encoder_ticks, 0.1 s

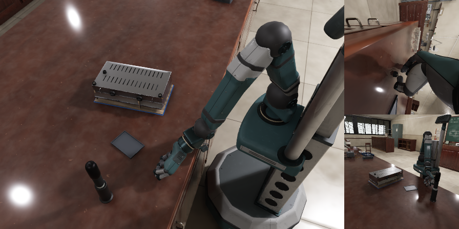R joints -61 20 132 -30 -60, 338 458 16, 71 21 -67, -25 97 3, 6, tips 17 32 106, 18 62 108, 7 43 74. Torso joints 428. Base. Camera 13 847 944, 34 -53 -78, -84 -53 -1
1354,2272,3547,1706,1369,6,17,32,106,18,62,108,7,43,74,428,0,0,2048

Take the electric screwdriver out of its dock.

1354,2271,3547,1707,1369,6,17,32,106,18,62,108,7,43,75,428,0,0,2048
